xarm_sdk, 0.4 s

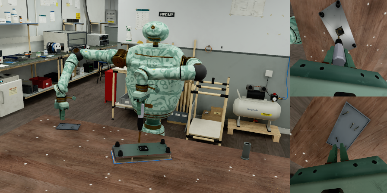R 299 -561 822, 0 0 -100, 49 87 0, 10. L 451 44 1016, 0 0 -100, 99 -15 0, 29. Base. Camera 1757 454 1515, -92 -27 -29, -30 95 5
right.set_servo_cartesian([299.3, -561.3, 822.2, 179.7, 0.1, 150.6])
right.set_gripper_position(79)
left.set_servo_cartesian([451.2, 43.6, 1015.9, 179.8, -0.3, 81.2])
left.set_gripper_position(226)
base.move(0.0, 0.0, 0.0)

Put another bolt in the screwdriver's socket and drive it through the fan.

right.set_servo_cartesian([297.3, -566.6, 799.9, 179.9, 0.3, 151.3])
left.set_servo_cartesian([451.1, 43.8, 1017.0, 179.8, -0.2, 81.3])
left.set_gripper_position(148)
base.move(0.0, 0.3, 0.0)
